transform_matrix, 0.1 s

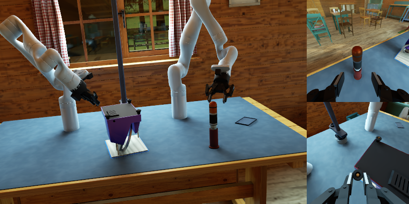R 353 -143 233, -46 47 -75, 70 72 2, 23. L 461 442 209, 70 -42 -57, -52 -85 -1, 62. Camera 1786 22 599, -96 8 -27, 11 99 -8
right matrix: -0.547 0.697 -0.464 0.353 0.511 0.717 0.474 -0.143 0.663 0.022 -0.748 0.233; gripper: 0.023
left matrix: 0.485 -0.521 0.703 0.461 -0.301 -0.854 -0.424 0.442 0.821 -0.006 -0.571 0.209; gripper: 0.062

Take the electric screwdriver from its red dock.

right gripper: 0.000
left matrix: 0.498 -0.501 0.708 0.470 -0.282 -0.865 -0.414 0.438 0.820 0.006 -0.573 0.201
